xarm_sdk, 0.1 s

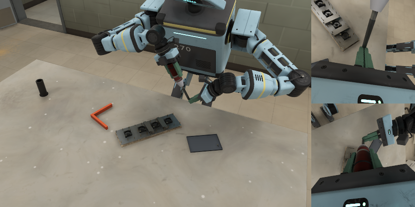R 381 15 245, 0 50 -86, 17 85 50, 36. L 381 102 120, 1 -72 -70, -100 -1 0, 1. Base. Camera 1352 357 921, -70 -32 -64, -42 91 0
right.set_servo_cartesian([381.3, 15.4, 244.9, 150.1, -4.8, 171.4])
right.set_gripper_position(280)
left.set_servo_cartesian([381.2, 101.8, 120.0, -179.8, -45.8, -89.5])
left.set_gripper_position(10)
base.move(0.0, 0.0, 0.0)

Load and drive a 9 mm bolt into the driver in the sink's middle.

right.set_servo_cartesian([381.1, 16.2, 243.9, 150.0, -4.8, 171.4])
right.set_gripper_position(206)
left.set_servo_cartesian([381.2, 104.0, 117.0, -179.8, -46.1, -89.6])
left.set_gripper_position(0)
